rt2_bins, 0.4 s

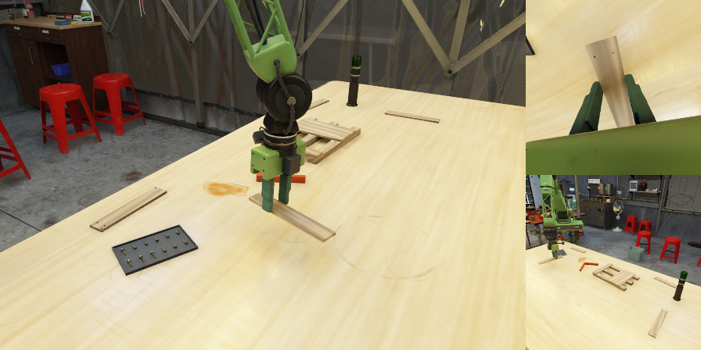R 809 -86 68, -4 1 -100, 90 42 -4, 37. Base. Camera 547 -751 506, 30 84 -45, 94 -33 0

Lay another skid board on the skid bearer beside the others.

0 161 172 129 133 131 223 187 128 128 128
